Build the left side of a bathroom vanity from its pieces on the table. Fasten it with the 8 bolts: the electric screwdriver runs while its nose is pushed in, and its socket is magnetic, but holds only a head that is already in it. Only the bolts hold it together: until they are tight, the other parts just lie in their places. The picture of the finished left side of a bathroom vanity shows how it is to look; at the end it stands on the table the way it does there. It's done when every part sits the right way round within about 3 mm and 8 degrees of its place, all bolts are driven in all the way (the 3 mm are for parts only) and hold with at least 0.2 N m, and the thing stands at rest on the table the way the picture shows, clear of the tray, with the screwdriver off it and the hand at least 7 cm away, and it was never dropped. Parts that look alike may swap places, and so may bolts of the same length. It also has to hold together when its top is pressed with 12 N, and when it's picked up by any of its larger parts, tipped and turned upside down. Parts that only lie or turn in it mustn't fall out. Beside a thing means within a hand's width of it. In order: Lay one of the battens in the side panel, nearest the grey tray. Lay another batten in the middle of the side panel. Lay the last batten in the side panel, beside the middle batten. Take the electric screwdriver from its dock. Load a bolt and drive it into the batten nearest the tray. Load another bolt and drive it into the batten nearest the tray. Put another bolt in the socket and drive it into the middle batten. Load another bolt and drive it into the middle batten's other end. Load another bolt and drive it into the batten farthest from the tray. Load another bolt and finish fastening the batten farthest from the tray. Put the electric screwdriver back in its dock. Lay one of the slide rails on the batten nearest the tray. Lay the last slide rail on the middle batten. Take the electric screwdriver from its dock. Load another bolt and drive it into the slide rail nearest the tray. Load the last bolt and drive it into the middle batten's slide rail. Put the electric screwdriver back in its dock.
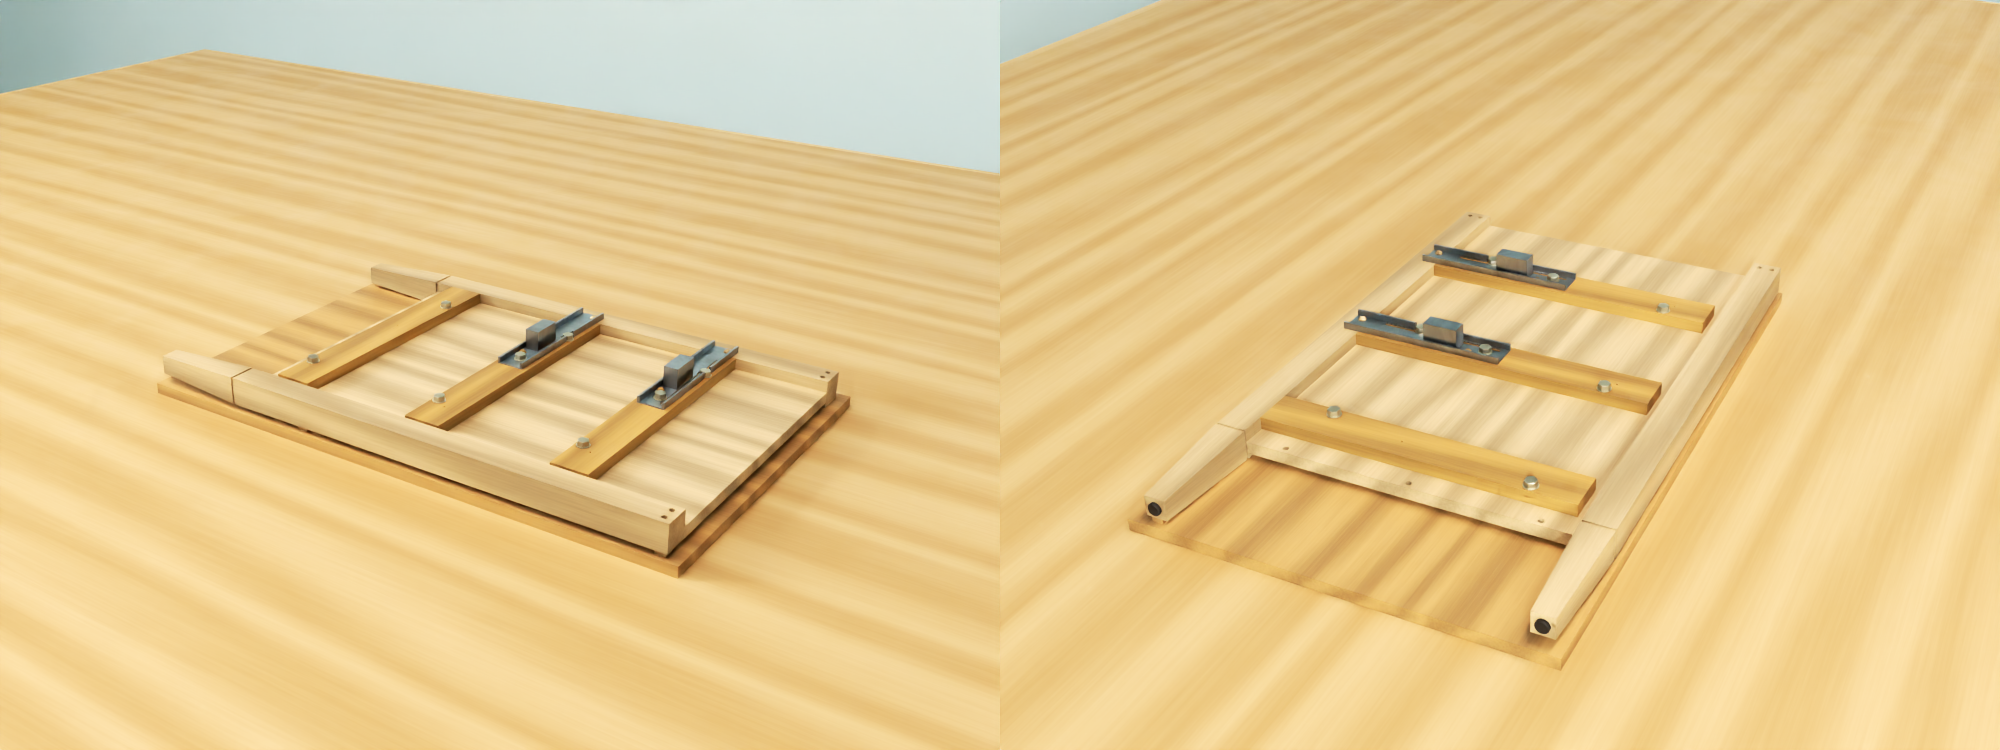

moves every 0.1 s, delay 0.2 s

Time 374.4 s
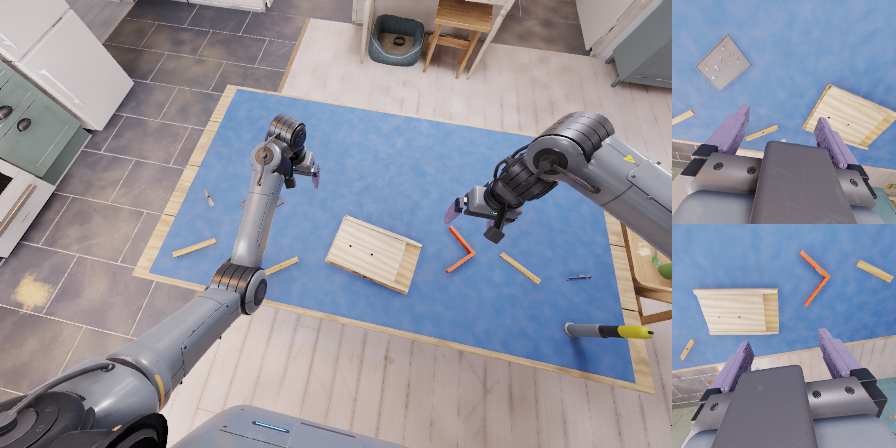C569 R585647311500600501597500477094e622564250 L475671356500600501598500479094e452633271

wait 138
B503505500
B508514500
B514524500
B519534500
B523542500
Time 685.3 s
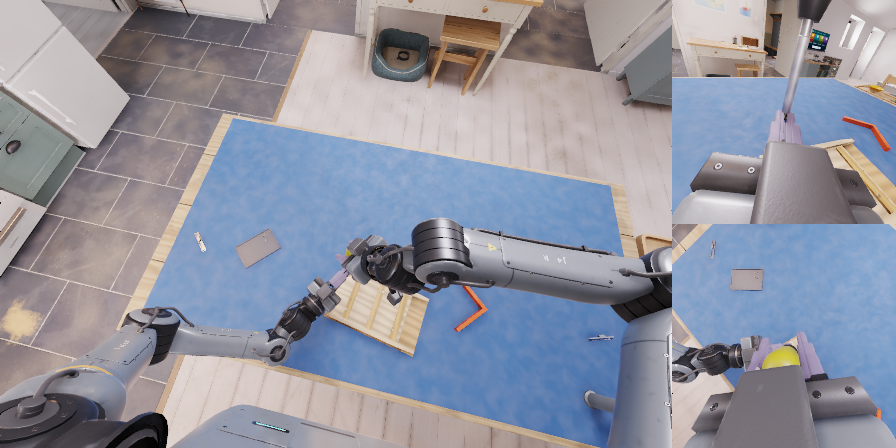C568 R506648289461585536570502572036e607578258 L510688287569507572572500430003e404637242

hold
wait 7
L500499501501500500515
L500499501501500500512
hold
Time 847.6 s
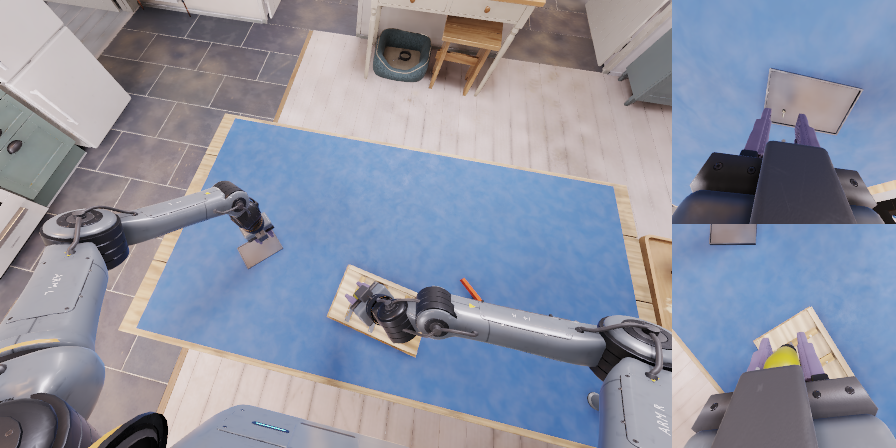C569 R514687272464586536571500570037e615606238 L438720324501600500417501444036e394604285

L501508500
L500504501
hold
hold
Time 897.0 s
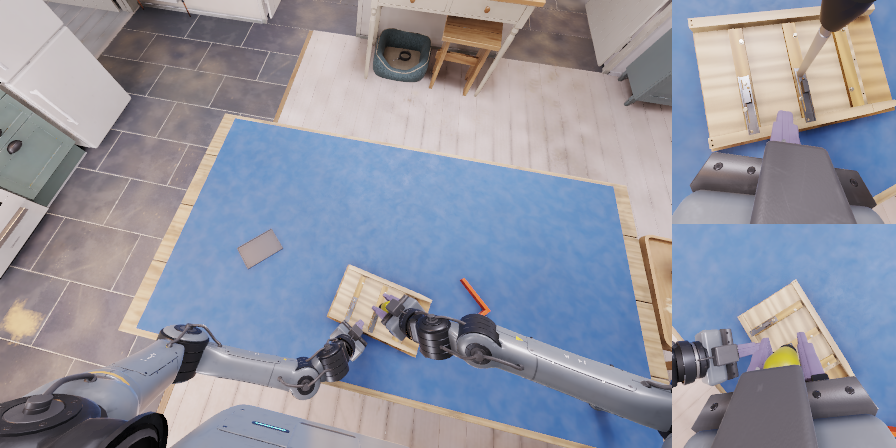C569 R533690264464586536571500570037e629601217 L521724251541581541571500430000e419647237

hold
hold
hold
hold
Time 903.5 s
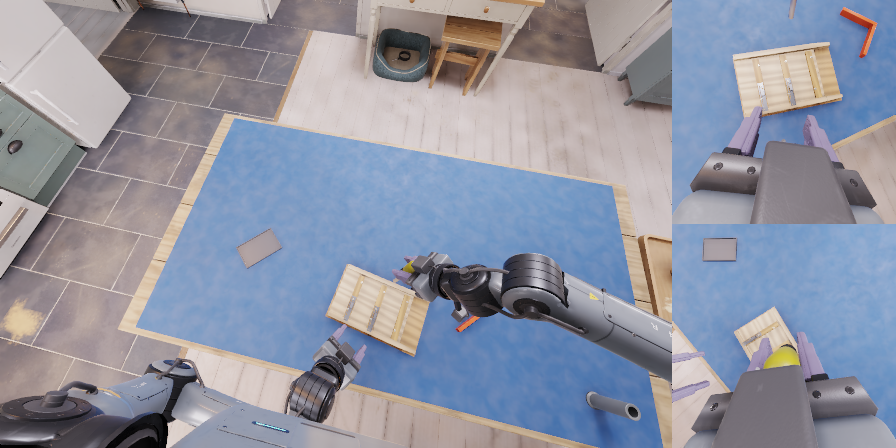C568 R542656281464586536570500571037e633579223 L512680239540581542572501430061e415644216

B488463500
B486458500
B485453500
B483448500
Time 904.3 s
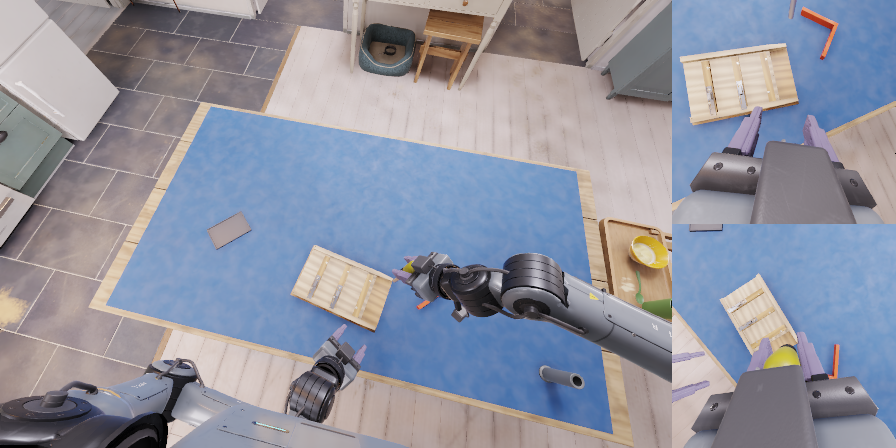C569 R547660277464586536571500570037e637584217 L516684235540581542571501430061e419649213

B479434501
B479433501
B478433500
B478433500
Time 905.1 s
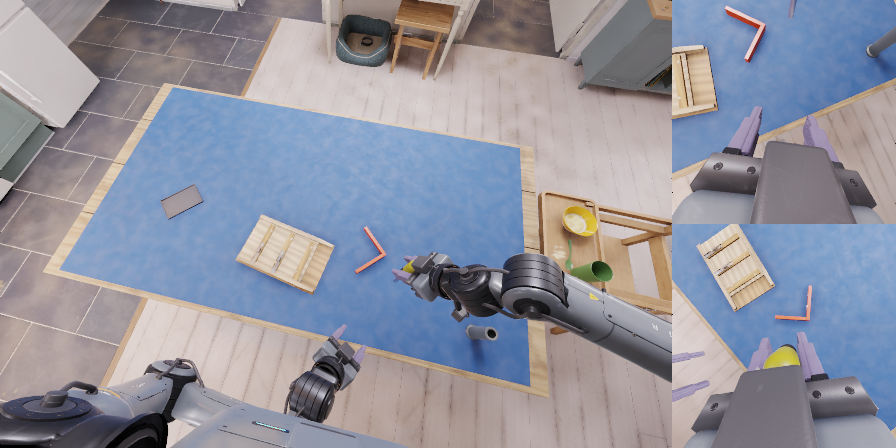C569 R546661280465586537572500569037e635585218 L515685238541581541570501428061e417650218

B482444500
B483448500
B485453500
B487458500
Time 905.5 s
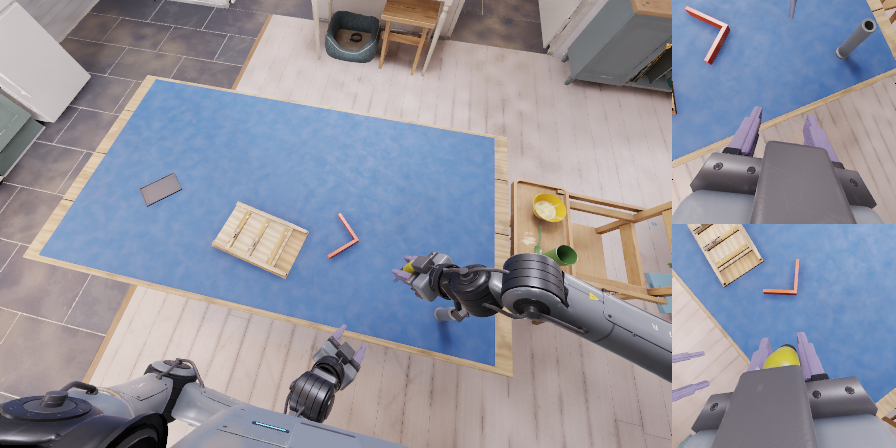C568 R547661281464586535570500571037e638585223 L517686239540581542572501431061e420650216

B488464500
B490469500
B492475500
B494482500
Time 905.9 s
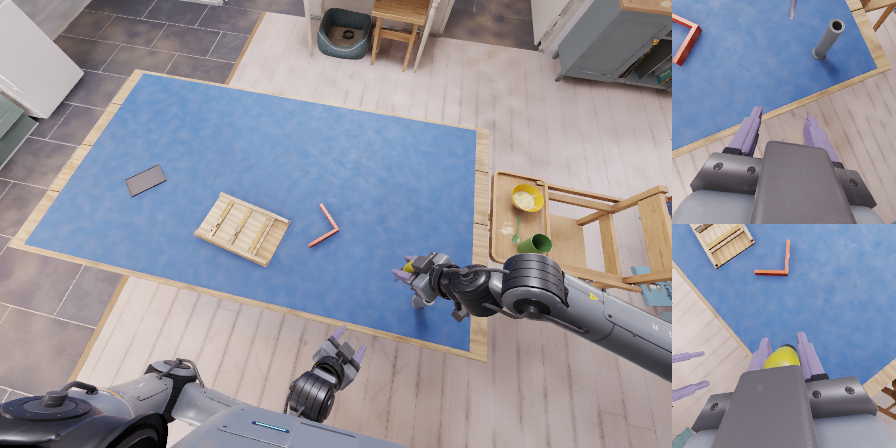C569 R543660280465586536571500570037e633584221 L512684238541581542571501429061e415649217

B496489500
B498495500
hold
hold
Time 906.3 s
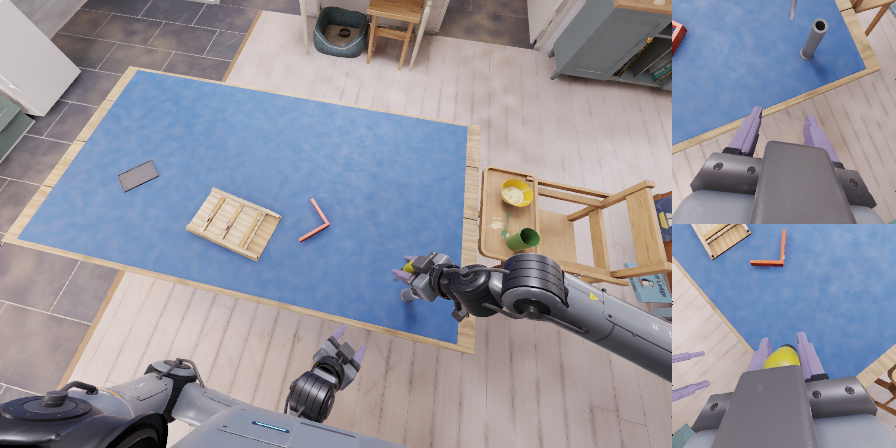C569 R538663281464586536571500571037e628587222 L508687238540581542572501430061e411652216

hold
hold
hold
hold
hold
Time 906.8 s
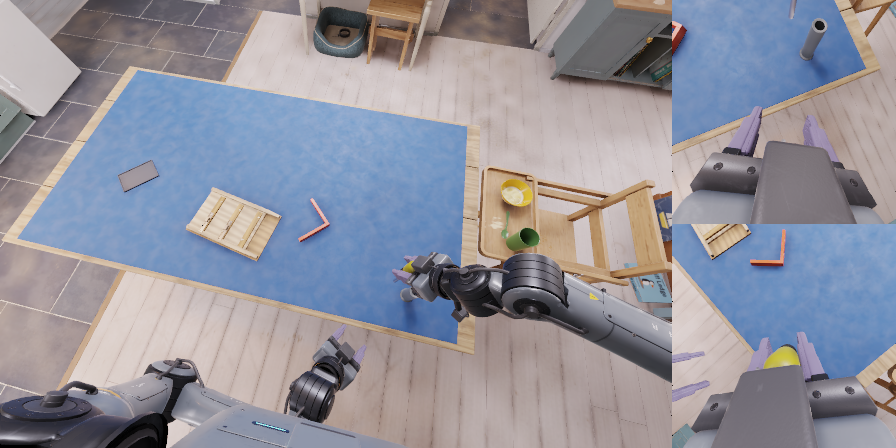C569 R538663281464586536571500571037e628587222 L507687239540581542572501430061e410652216

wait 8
R503500498500498500500
R507500496500496500500
R515502493500493500500
R523503490500489500500
R528504488500486500500
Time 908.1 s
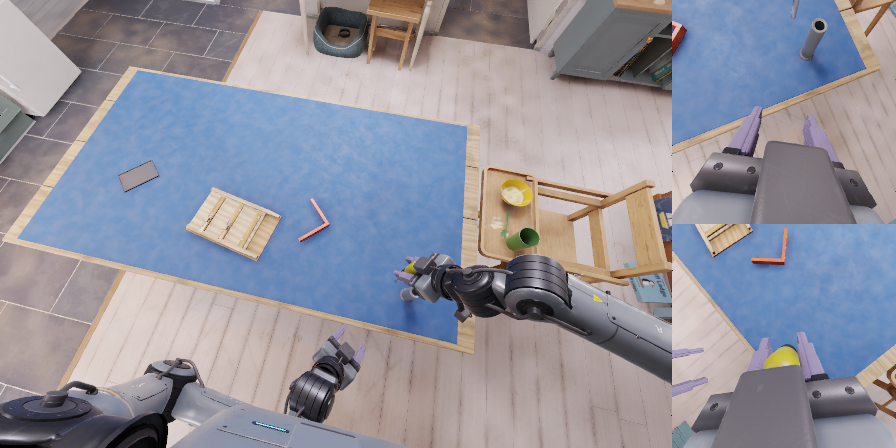C569 R539663280463586535569500573037e629586220 L507687239540581542572501430061e410652216

R528504488500486500500
R522503490500489500500
R514501493500492500500
R507500497
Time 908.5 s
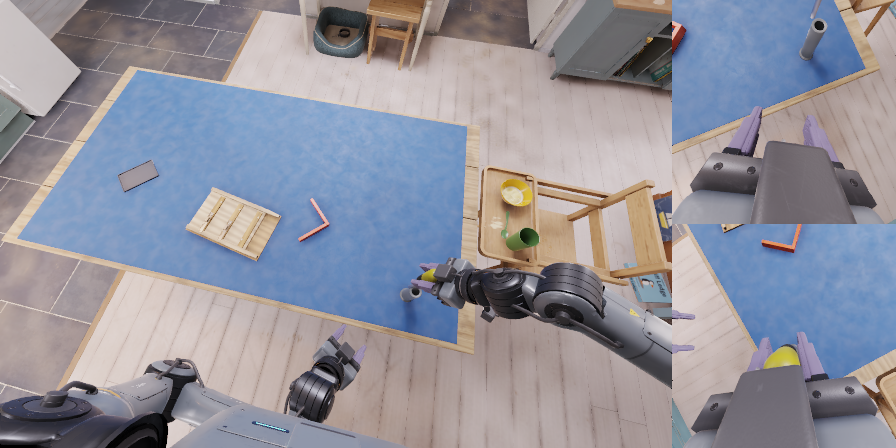C569 R550665275457586527553500585037e633583208 L507687239540581542572501430061e410652216

hold
hold
hold
hold
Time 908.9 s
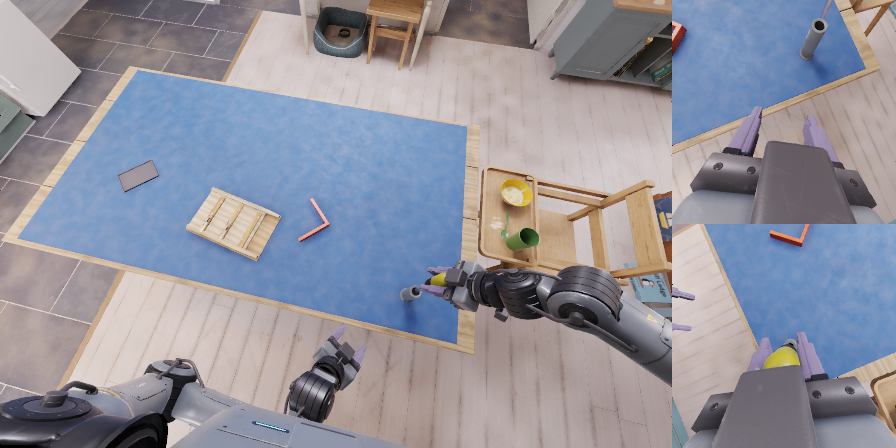C569 R554666273455586524547500588037e634582205 L507687239540581542572501430061e410652216

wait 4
R501503500
R501507500500499499500
R502515499
R502522499
R501529499
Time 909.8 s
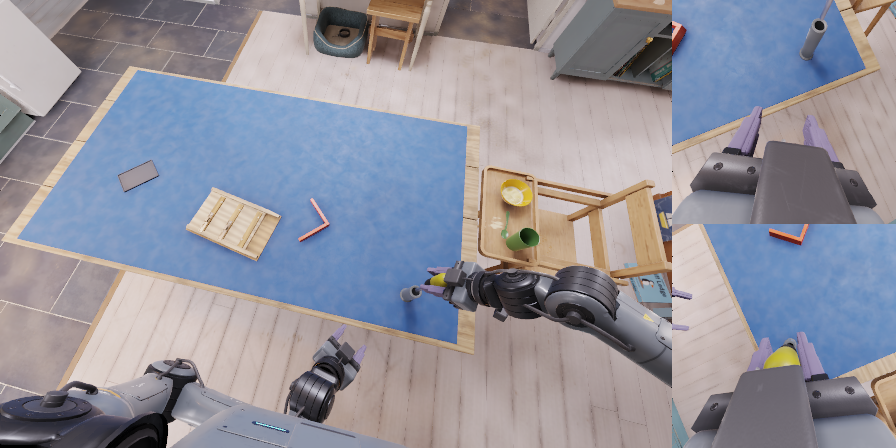C569 R554667273456586523547500588037e634582205 L507687239540581542572501430061e410652216

R500532500
R499534500e495512510
R499534499
R500530499
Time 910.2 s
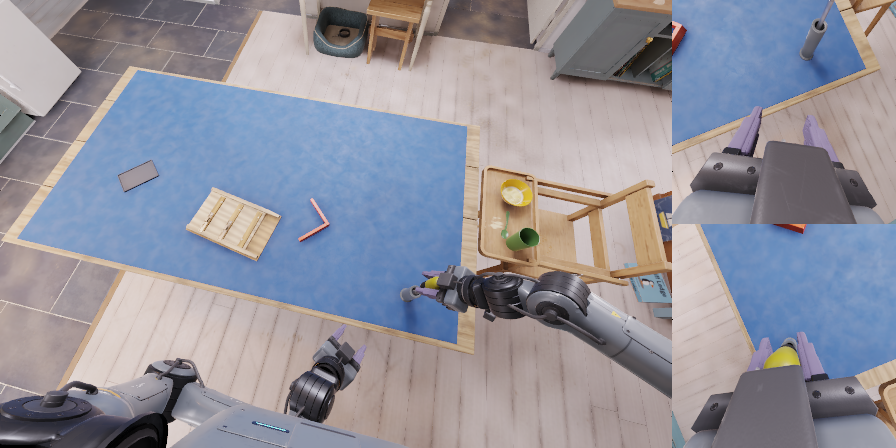C569 R555680273456587523546500589037e632587207 L507687239540581542572501430061e410652216

R501524499
R501517500
R501512500
R501508500
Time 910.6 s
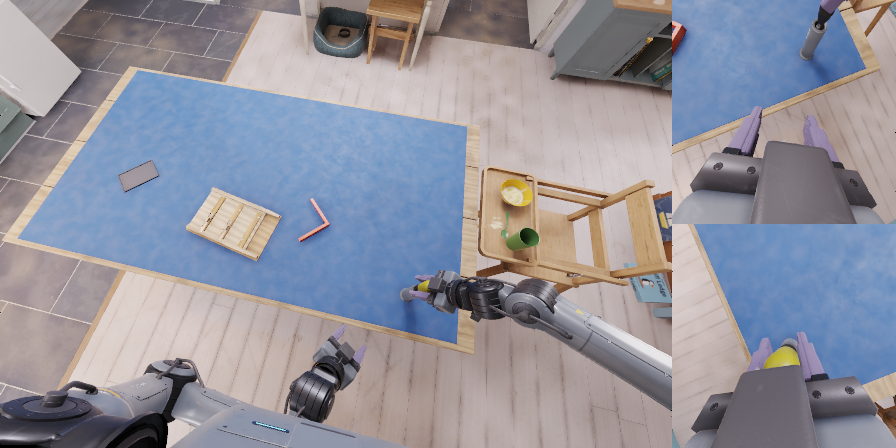C569 R554694273456587523546500589037e630593211 L507687239540581542572501430061e410652216

R500505500
hold
hold
hold
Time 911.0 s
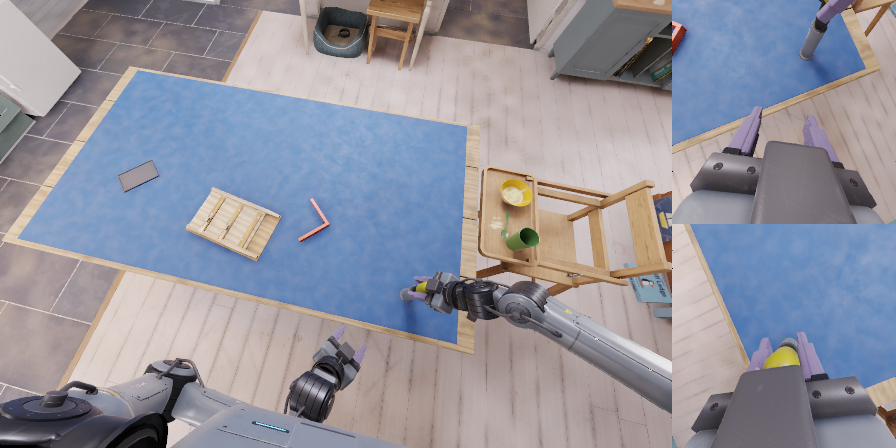C569 R555698273456587523546500589037e629595212 L507687239540581542572501430061e410652216

hold
hold
hold
R500501500500500500527
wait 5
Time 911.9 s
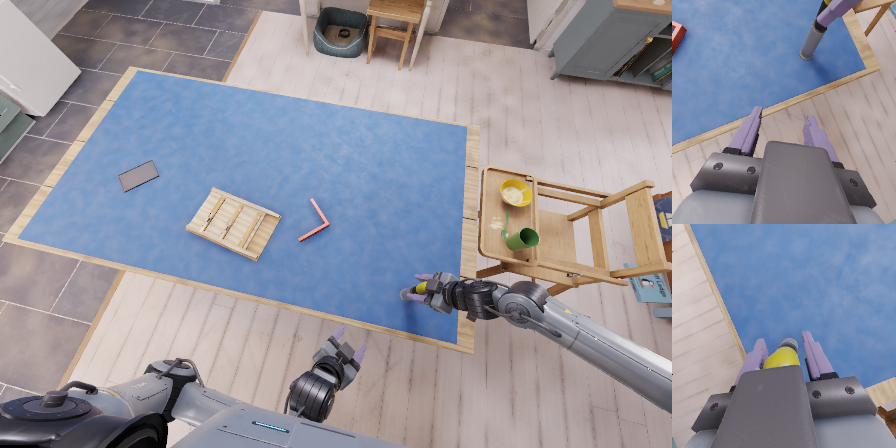C569 R555698273456587523546500589058e629595212 L507687239540581542572501430061e410652217

R501499499
R503494498
R506486497
R511479495
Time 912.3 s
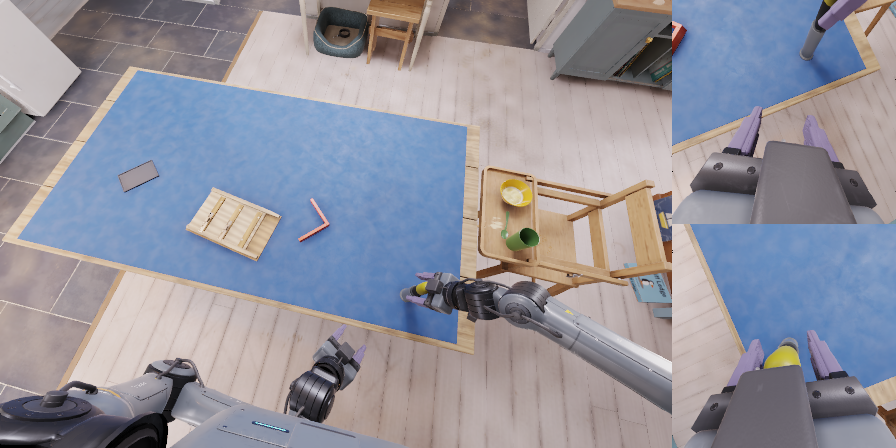C569 R555698273456587523546500589064e629595212 L507687239540581542572501430061e410652216

R514474492
R516470491
R516470491
R515472492
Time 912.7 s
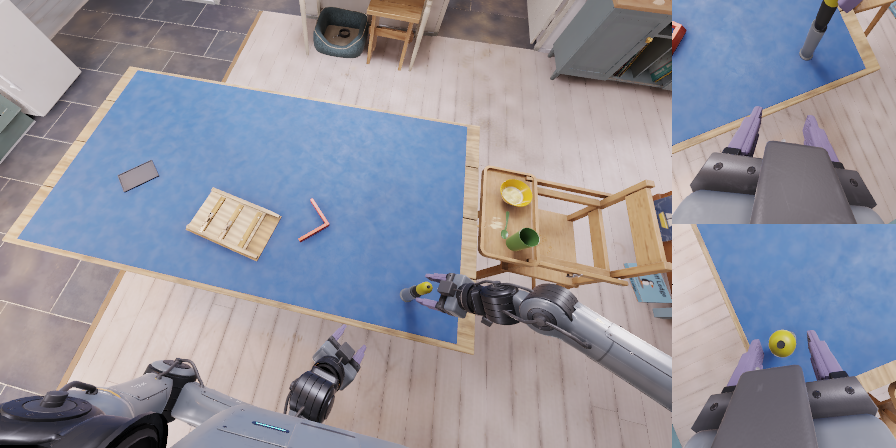C569 R560688270456587523547500589064e632589206 L507687239540581542572501430061e410652217

R511476494
R507483496
R504491498
R502497499
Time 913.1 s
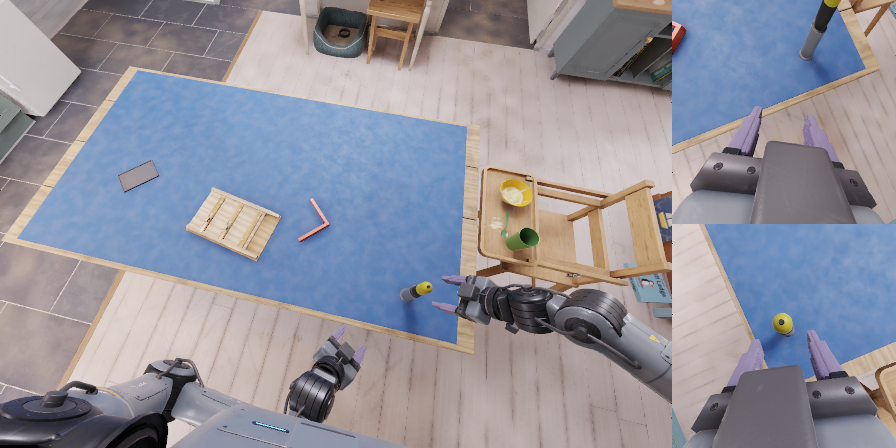C569 R566676267456587523547500588064e635581196 L507687239540581542572501430061e410652217

hold
hold
hold
hold
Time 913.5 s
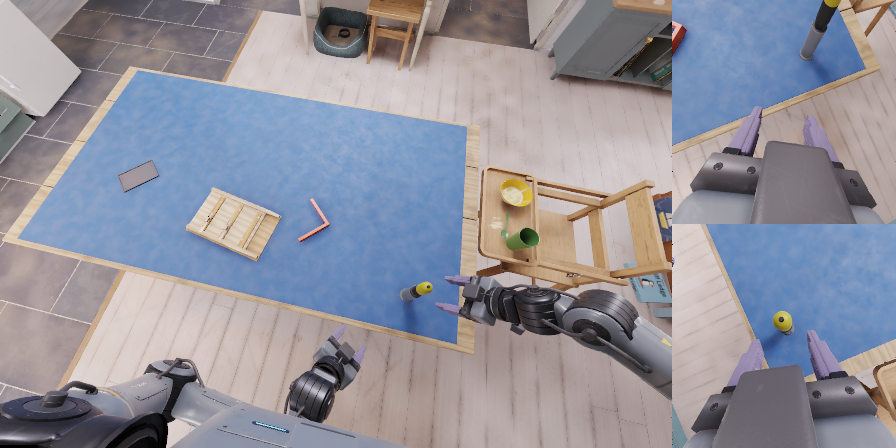C569 R567675266456587523546500589064e635580194 L507687239540581542572501430061e410652217

hold
hold
hold
hold
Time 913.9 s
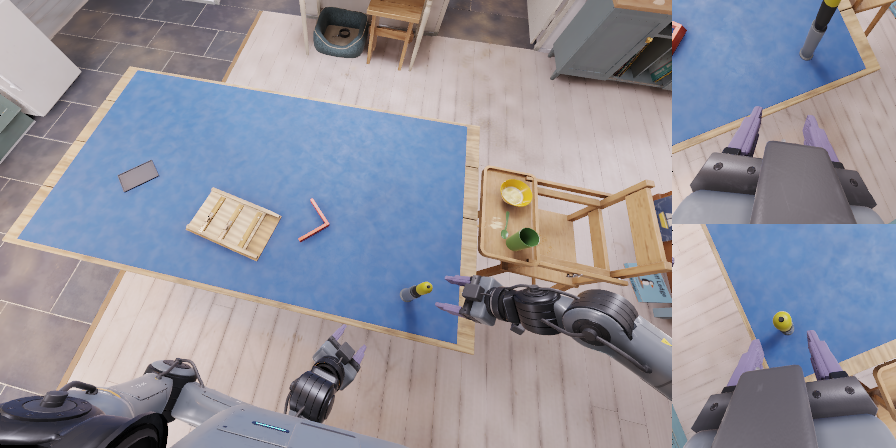C569 R567675266456587523546500589064e635580195 L507687239540581542572501430061e410652216

hold
hold
hold
hold
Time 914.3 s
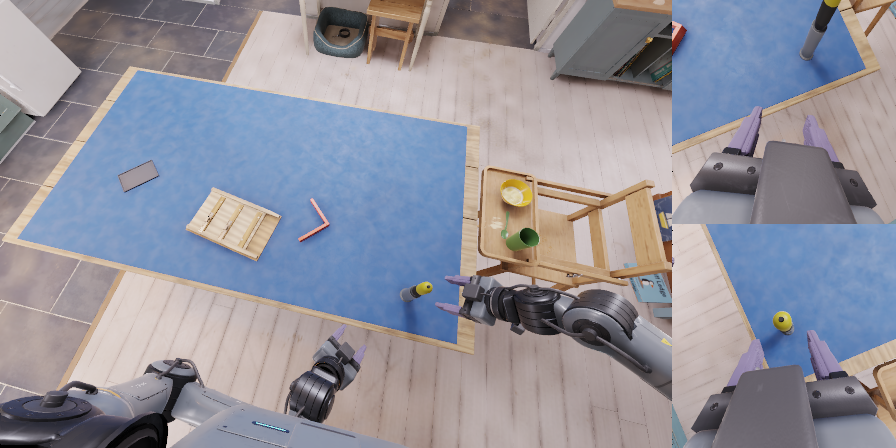C569 R567675267456587523546500589064e635580195 L507687239540581542572501430061e410652216

done
